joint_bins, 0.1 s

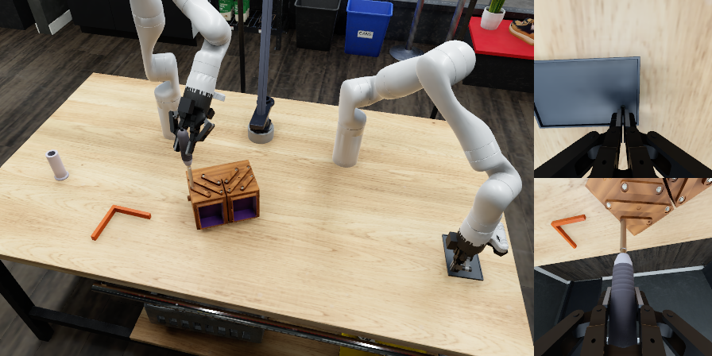R joints 25 11 -35 112 56 58 77, 448 -103 306, 64 -14 -75, 23 97 1, 29. L joints -31 49 17 88 -18 46 -36, 465 680 28, 0 0 -100, 100 2 0, 2. Camera 1250 296 1046, -69 -15 -70, -22 98 1

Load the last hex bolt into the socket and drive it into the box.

129 129 128 129 130 127 126 0 128 128 128 128 128 128 128 0
